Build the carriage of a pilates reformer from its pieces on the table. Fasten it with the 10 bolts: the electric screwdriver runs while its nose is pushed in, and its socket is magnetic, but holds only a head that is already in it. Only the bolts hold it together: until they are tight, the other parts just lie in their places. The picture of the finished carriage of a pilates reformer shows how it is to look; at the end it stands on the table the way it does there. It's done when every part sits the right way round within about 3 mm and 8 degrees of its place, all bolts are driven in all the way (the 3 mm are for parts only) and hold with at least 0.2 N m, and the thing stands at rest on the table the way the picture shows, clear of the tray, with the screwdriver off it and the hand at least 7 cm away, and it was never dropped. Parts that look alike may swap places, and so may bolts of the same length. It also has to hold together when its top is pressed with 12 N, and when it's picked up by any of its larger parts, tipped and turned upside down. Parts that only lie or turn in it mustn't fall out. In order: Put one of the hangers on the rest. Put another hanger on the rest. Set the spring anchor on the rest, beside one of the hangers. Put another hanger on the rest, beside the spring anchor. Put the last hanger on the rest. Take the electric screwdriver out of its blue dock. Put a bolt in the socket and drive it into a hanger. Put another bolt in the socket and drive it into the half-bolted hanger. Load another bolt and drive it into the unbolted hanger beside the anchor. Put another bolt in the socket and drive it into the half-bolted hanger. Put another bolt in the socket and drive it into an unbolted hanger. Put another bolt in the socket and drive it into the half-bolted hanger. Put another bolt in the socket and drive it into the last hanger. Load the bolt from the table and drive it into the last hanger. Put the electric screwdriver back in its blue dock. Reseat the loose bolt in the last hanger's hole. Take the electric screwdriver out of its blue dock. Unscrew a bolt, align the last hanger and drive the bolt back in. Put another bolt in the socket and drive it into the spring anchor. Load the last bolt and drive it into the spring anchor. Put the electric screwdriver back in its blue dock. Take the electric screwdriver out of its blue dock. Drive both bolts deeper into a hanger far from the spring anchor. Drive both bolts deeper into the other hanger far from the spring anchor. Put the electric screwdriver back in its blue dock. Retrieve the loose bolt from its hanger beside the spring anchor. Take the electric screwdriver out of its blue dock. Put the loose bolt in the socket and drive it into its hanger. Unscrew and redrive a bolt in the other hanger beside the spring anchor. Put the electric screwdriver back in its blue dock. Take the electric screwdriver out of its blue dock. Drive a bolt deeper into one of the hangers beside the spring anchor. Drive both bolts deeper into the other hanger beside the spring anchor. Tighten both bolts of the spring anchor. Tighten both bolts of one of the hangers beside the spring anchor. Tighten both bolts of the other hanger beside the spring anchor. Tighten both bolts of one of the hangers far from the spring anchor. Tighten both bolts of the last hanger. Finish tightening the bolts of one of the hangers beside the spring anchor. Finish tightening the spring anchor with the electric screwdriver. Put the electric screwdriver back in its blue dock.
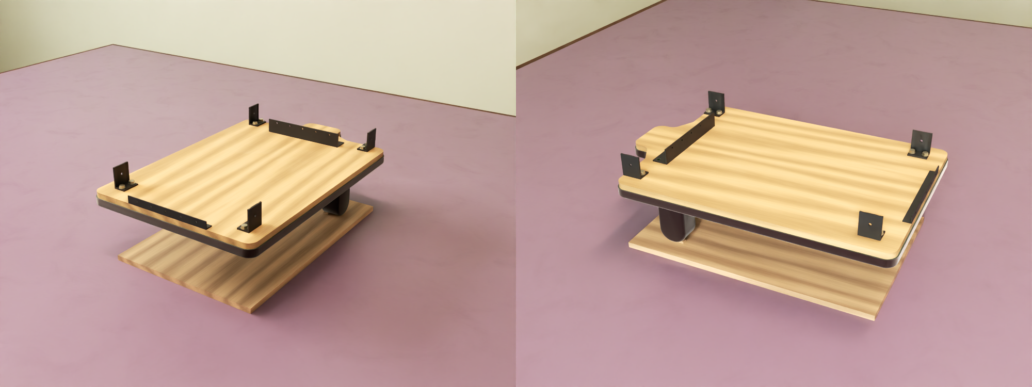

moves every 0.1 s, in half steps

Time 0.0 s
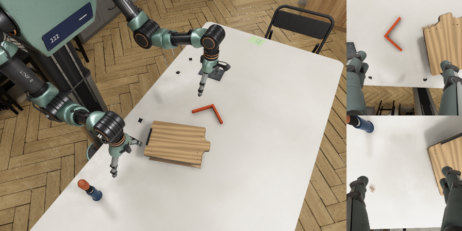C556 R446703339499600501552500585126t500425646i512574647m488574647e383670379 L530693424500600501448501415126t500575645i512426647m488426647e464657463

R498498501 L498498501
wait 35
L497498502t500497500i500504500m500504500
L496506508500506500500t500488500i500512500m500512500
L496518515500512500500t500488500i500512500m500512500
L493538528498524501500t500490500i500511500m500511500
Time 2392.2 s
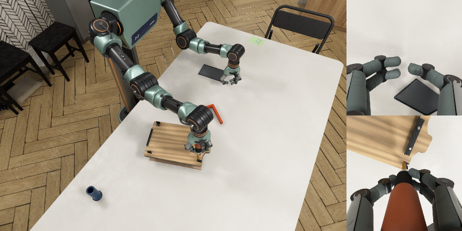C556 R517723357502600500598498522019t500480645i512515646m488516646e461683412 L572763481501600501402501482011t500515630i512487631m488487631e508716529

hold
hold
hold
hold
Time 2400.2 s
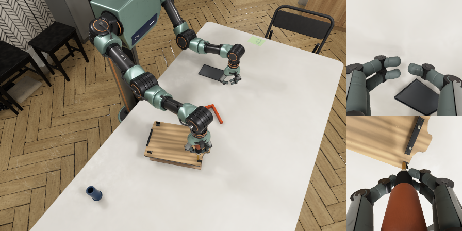C556 R517724356502600501598497522019t500480645i512515646m488516646e461683412 L572763481501600501402501482011t500515630i512487631m488487631e508717529

hold
hold
R498502504
R498506504
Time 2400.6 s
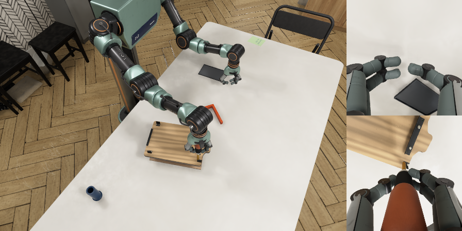C556 R517724356503600500598497522019t500480645i512515646m488516646e461683412 L572763481501600501402501482011t500515630i512487631m488487631e508717529

R498510504
R500512503
R500512503
hold
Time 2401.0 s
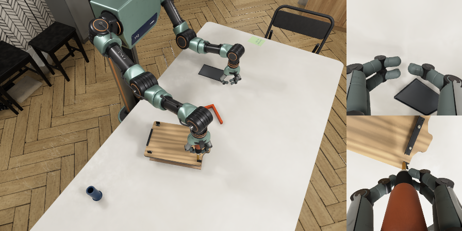C556 R517725356503600500598497522019t500480645i512515646m488516646e461683412 L571763481501600501402501482011t500515630i512487631m488487631e508716529

hold
R500508503
hold
R498508504
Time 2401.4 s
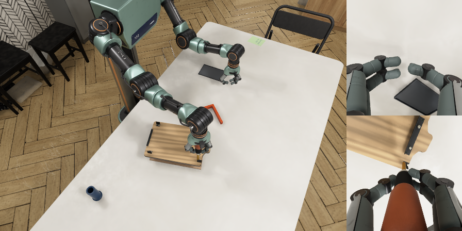C556 R517725356502600500598498522019t500480645i512515646m488515646e461683412 L572763481501600501402501482011t500515630i512487631m488487631e508716529

hold
hold
R498502501
R498496501
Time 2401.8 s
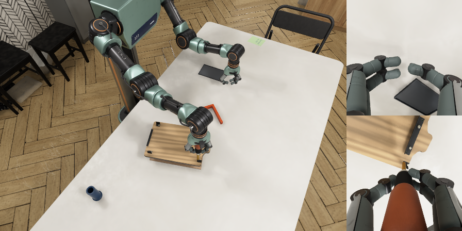C556 R517725357502600500598498522019t500480645i512515646m488516646e461683412 L572763481501600501402501482011t500515630i512487631m488487631e508716529

R498492501
R500490503
hold
R498492504
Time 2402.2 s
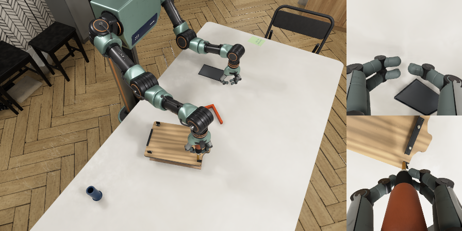C556 R517724356502600501598498522019t500480645i512515646m488516646e461682412 L572763481501600501402501482011t500515630i512487631m488487631e508717529

hold
hold
hold
hold
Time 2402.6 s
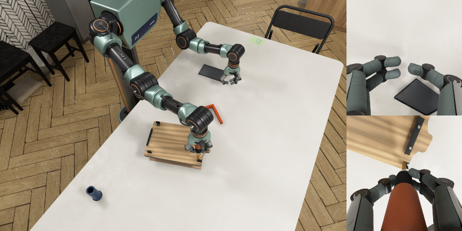C556 R517724356502600501598498522019t500480645i512515646m488516646e461683412 L572763481501600501402501482011t500515630i512487631m488487631e508717529

hold
hold
hold
hold
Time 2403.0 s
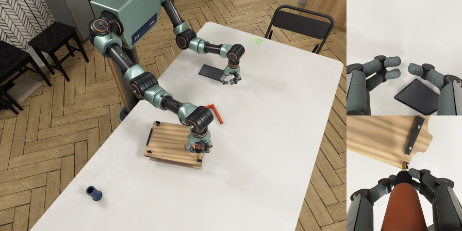C556 R517724356502600501598498522019t500480645i512515646m488516646e461682412 L572763481501600501402501482011t500515630i512487631m488487631e508716529

Rm500474487
hold
hold
hold
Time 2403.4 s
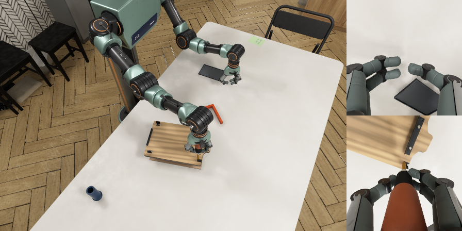C556 R517724356502600501598498522019t500480645i512515646m488516646e461682412 L572763481501600501402501482011t500515630i512487631m488487631e508716529

hold
hold
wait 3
R497496502
hold
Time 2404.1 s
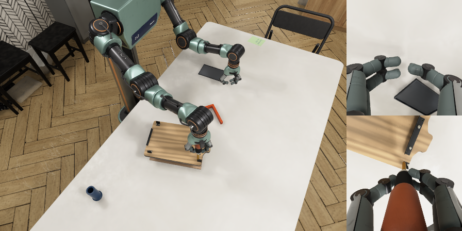C556 R517724356502600501598498522019t500480645i512515646m488516646e461682412 L572763481501600501402501482011t500515630i512487631m488487631e508716529

R497494502
hold
R498492504
R498490504
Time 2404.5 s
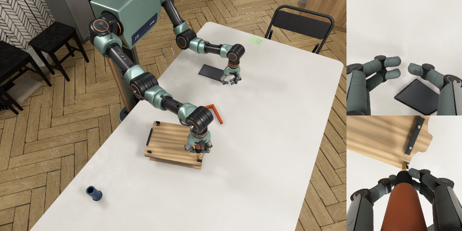C556 R517724356502600501598497522019t500480645i512515646m488516646e461682412 L572763481501600501402501482011t500515630i512487631m488487631e508717529

hold
R498488504
R498486504
R498484504
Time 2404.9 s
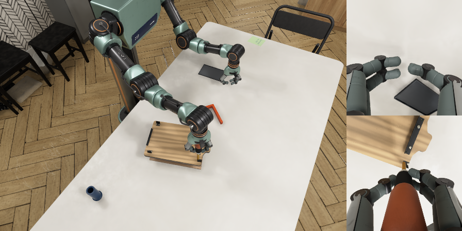C556 R517722356503600501598497522019t500480645i512515646m488516646e461682412 L572763481501600501402501482011t500515630i512487631m488487631e508717529

R498488504
R498490504
R498490504
R499490506
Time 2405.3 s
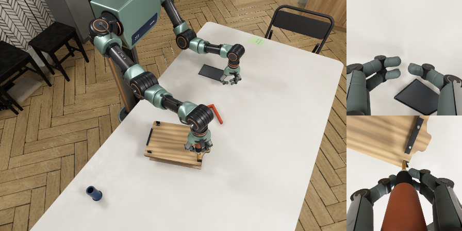C556 R517721356502600501598498522019t500480645i512515646m488516646e461681412 L572763481501600501402501482011t500515630i512487631m488487631e508717529

R499490506
hold
hold
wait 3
R497490502
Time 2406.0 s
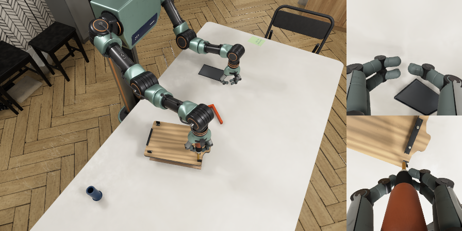C556 R517720356502600500598498522019t500480645i512515646m488516646e461681412 L572763481501600501402501482011t500515630i512487631m488487631e508717529

R495480504
R495472504
R498468504
R500472503
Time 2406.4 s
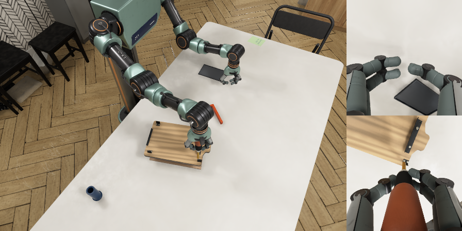C556 R517716356503600500598497522019t500480645i512515646m488516646e461679412 L572763481501600501402501482011t500515630i512487631m488487631e508717529

R500482503
R498492504
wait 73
Ri500476488
hold
hold
hold
hold
hold
hold
hold
hold
hold
R498494504
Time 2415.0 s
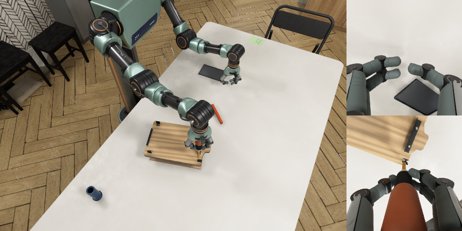C556 R517715356502600500598498522019t500480645i512515646m488516646e462678411 L572763481501600501402501482011t500515630i512487631m488487631e508717529

R498488504
R493480500
R480470493502502499500
R463470483503506500500
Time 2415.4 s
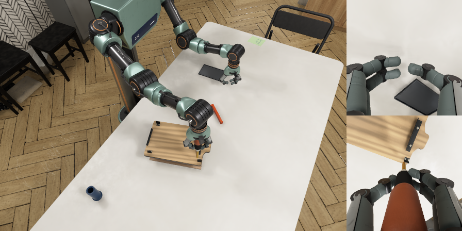C556 R514711355503600501598497521019t500480645i512515646m488516646e461677411 L572763481501600501402501482011t500515630i512487631m488487631e508717529

R442476468504510499500
R425492459506512501500
R411508454507514500500
R403520453507514500500t500532483
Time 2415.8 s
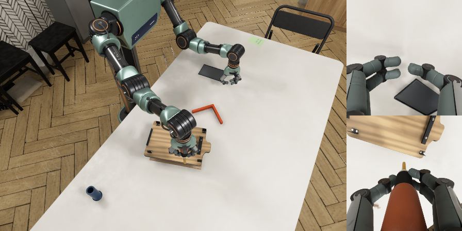C556 R499712346503600505599496512019t500480645i512515646m488516646e453677405 L572763481501600501402501482011t500515630i512487631m488487631e508717529

R401524454504514499500
R399524458503514500500
R398520463503514500500
R393514467503514500500
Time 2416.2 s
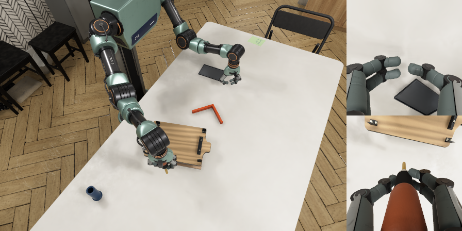C556 R479717336504600508600496502019t500480645i512515646m488516646e439681399 L572763481501600501402501482011t500515630i512487631m488487631e508717530

R393506470500514500500
R390502469500514500500
R389496468500514500500
R393490470500512503500
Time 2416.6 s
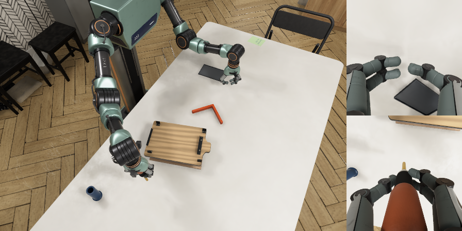C556 R456718329505600508600496492019t500480645i512515646m488516646e424683395 L571763481501600501402501482011t500515630i512487631m488487631e508716530

R393486472498512504500
R395482478497512502500
R391474481495512504500
R395468486495510504500
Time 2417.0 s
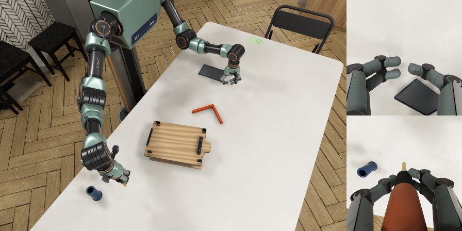C556 R435715324503600505599498484019t500480645i512515646m488516646e409680393 L571763481501600501402501482011t500515630i512487631m488487631e509716530

R406468490495508504500
R420470492495506504500
R445478496497504502500
R466484501
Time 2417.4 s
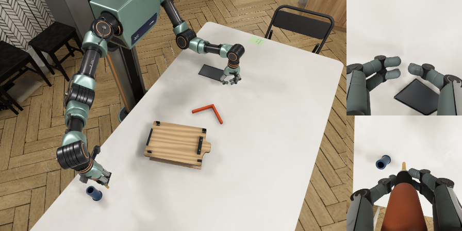C556 R420710321501600503598499480019t500480645i512515646m488516646e399676393 L571763481501600501402501482011t500515630i512487631m488487631e509716530

R485490503498502501500
hold
hold
hold
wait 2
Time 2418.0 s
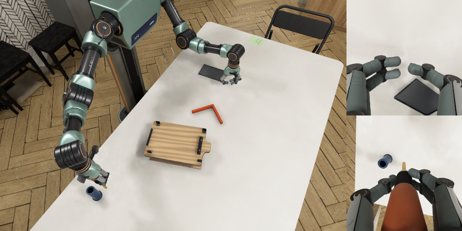C556 R419710321501600502598500480019t500480645i512515646m488516646e397675393 L572763481501600501402501482011t500515630i512487631m488487631e509716530

B492496500
B479489501
B465482501
B459479501
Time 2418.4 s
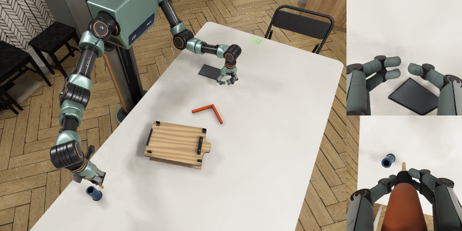C556 R413710322500600502598500480019t500480645i512515646m488516646e389675394 L565763482500600501402501482011t500515630i512487631m488487631e500717530

R488496507500500497500 B460480500
B472485500
B487493500
hold
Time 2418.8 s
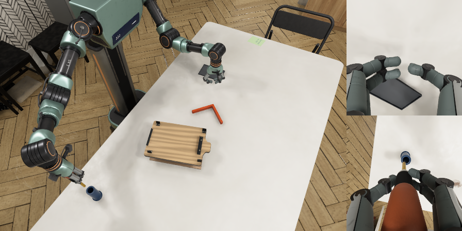C556 R396710323502600503598498480019t500480645i512515646m488516646e376675394 L548761483502600501402502482011t500515630i512487631m488487631e487716531

hold
hold
hold
hold
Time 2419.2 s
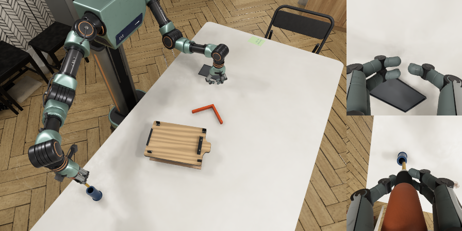C556 R400710323501600503598499480019t500480645i512515646m488516646e377675394 L551763483501600501402501482011t500515630i512487631m488487631e488716531

hold
hold
hold
hold
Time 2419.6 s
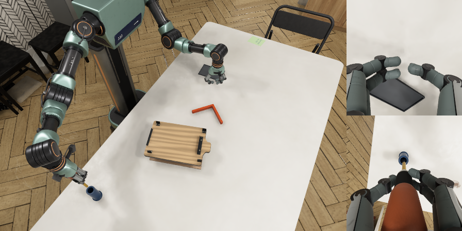C556 R399710323501600503598499480019t500480645i512515646m488516646e376675395 L550763483501600501402501482011t500515630i512487631m488487631e487716531

hold
hold
R496498505
R498504507
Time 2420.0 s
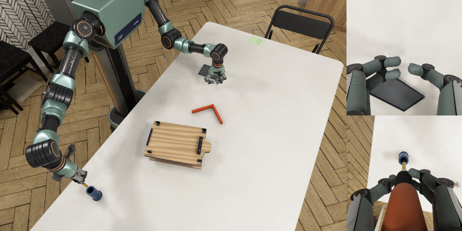C556 R398710323501600503598499480019t500480645i512515646m488516646e376675395 L550763483501600501402501482011t500515630i512487631m488487631e487716531

R496510505
R496516505
R496518505499500498500
R498514504
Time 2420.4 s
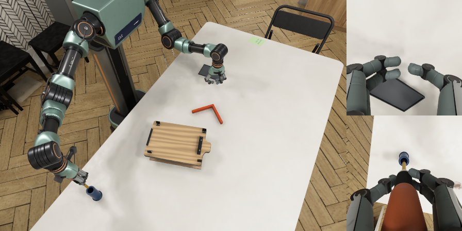C556 R398714323502600503598499480019t500480645i512515646m488516646e374677395 L550763483501600501402501482011t500515630i512487631m488487631e487716531

R498506504
hold
hold
R499496506
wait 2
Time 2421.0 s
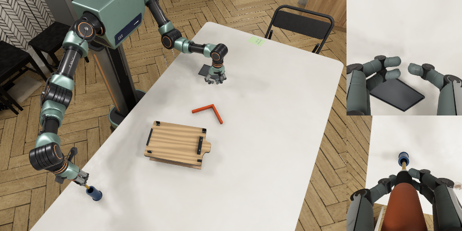C556 R398716323502600502598499480019t500480645i512515646m488516646e374677395 L550763483501600501402501482011t500515630i512487631m488487631e487716531

hold
hold
hold
hold
hold
hold
Ri500476489
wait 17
R498496504
R498500504
R498506504
R499516506
R498528504498500501500
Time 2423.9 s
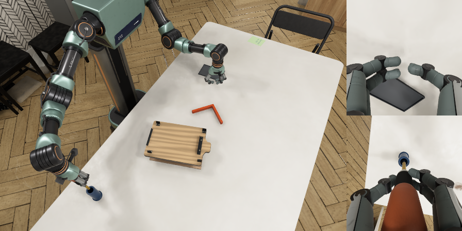C556 R398718323502600502598499480019t500480645i512515646m488516646e374678396 L550763483501600501402501482011t500515630i512487631m488487631e487716531

R497542502
R497550502
R498556504
R499556506
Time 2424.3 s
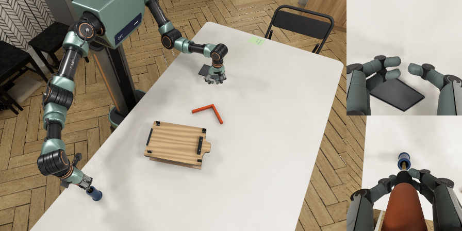C556 R398728322501600502598499480019t500480645i512515646m488516646e373681397 L550763483501600501402501482011t500515630i512487631m488487631e487716531

R499552506
R499542506
R499534506
R499522506
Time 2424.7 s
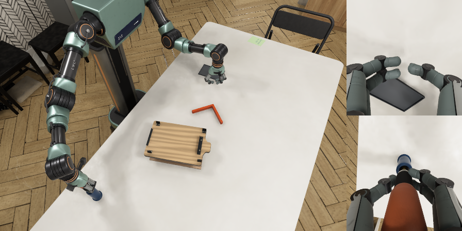C556 R398739322501600502598499480019t500480645i512515646m488516646e373685398 L550763483501600501402501482011t500515630i512487631m488487631e487716531

R498512504
R498502504
hold
R501494504
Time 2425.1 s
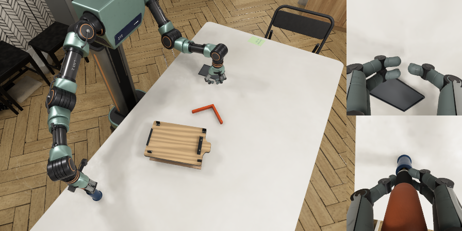C556 R398741322501600502598499480019t500480645i512515646m488516646e373685398 L550763483501600501402501482011t500515630i512487631m488487631e487716531

hold
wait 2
R499498506
R499502506
R499506506
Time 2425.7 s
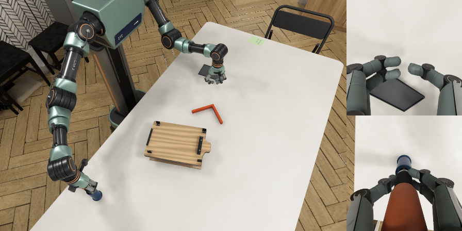C556 R398742322501600502598499480019t500480645i512515646m488516646e374686398 L550763483501600501402501482011t500515630i512487631m488487631e487716531

R498506504
R498504504
R500502503
R501502504
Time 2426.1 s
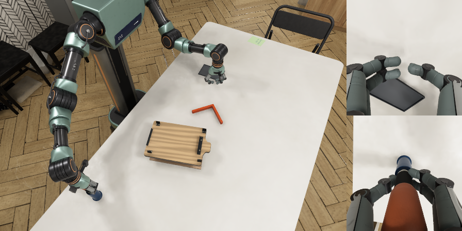C556 R398744322501600502598499480019t500480645i512515646m488516646e374686398 L550763483501600501402501482011t500515630i512487631m488487631e487716531

R499502506
R499494506
hold
hold
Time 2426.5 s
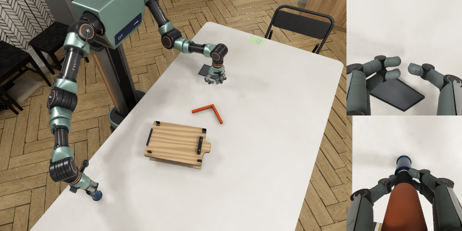C556 R398744322501600502598499480019t500480645i512515646m488516646e374687398 L550763483501600501402501482011t500515630i512487631m488487631e487716531

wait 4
R498496504t500528487i500479491m500478490
Rt500512496i500491497m500490497
Rt500499500i500501500m500501500
Rt500498500i500502500m500502500
Rt500497500i500503500m500503500
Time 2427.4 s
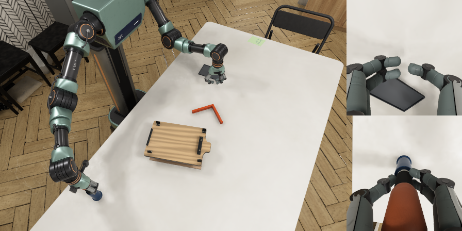C556 R398744322501600502598499480023t500477645i512517647m488518646e374686398 L550763483501600501402501482011t500515630i512487631m488487631e487716531

Rt500497500i500503500m500503500
Rt500490500i500513500m500512500
Rt500482500i500524499m500520500
Rt500486500i500519500m500517500
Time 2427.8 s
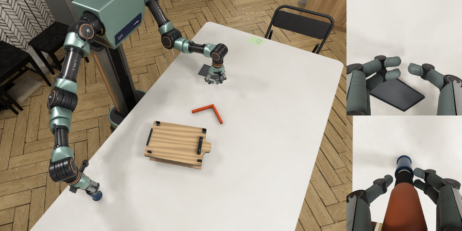C556 R398744322501600502598499480044t500468646i512528647m488528647e374686398 L550763483501600501402501482011t500515630i512487631m488487631e487716531

Rt500492500i500511500
hold
hold
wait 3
R499492506
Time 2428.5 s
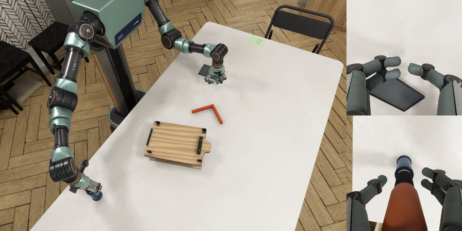C556 R398744322501600502598499480062t500460646i512539647m488538646e374686398 L550763483501600501402501482011t500515630i512487631m488487631e487716531

R498482504
R496468505
R496454505
R496440505
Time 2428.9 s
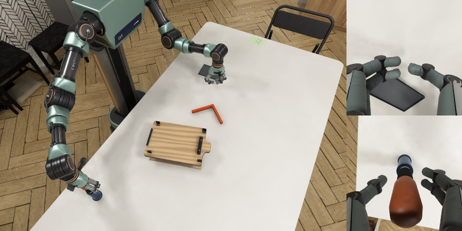C556 R397737323501600502598499480062t500460646i512539647m488538646e373685398 L550763483501600501402501482011t500515630i512487631m488487631e487716531

R497430502
R500428503
R500426503
R501434504
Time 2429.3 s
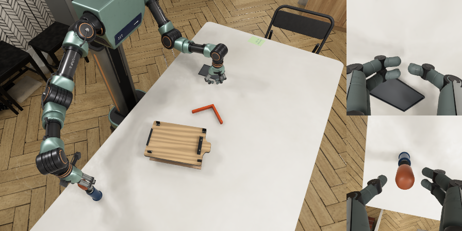C556 R397723322501600502598499480062t500460646i512539647m488538646e372680396 L550763483501600501402501482011t500515630i512487631m488487631e487716531

R499442506
R499458506
R499470506
R499484506
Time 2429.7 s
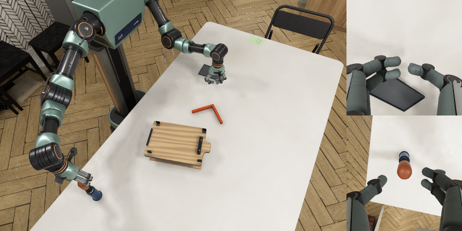C556 R398715322501600502598499480062t500460646i512539647m488538646e374677395 L550763483501600501402501482011t500515630i512487631m488487631e487716531

hold
hold
hold
hold
hold
hold
hold
hold
hold
R498496504
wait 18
R501494504 L498498501498502501500
R501488504 L494494495494504505500
